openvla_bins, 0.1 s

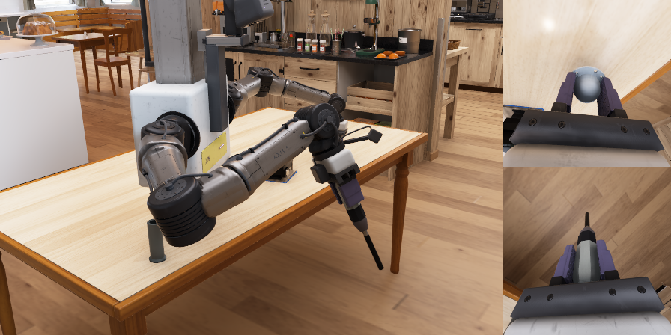R 204 61 1101, 43 88 20, 27 8 -96, 30. L 341 -93 2169, 2 94 34, 92 11 -37, 36. Base. Camera 733, -3 -94 -34

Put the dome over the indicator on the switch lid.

128 116 124 128 128 128 0 128 116 124 128 128 128 70 128 128 128
